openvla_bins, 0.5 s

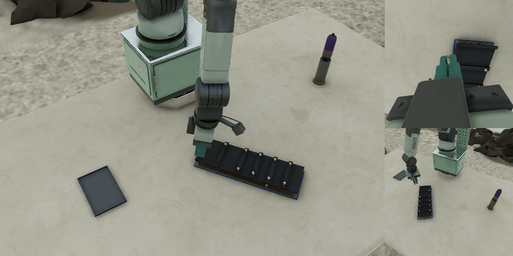R 22 64 1049, -11 67 73, 13 -72 68, 6. Camera 898, -1 -69 -72

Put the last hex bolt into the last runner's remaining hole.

169 133 147 133 83 160 0
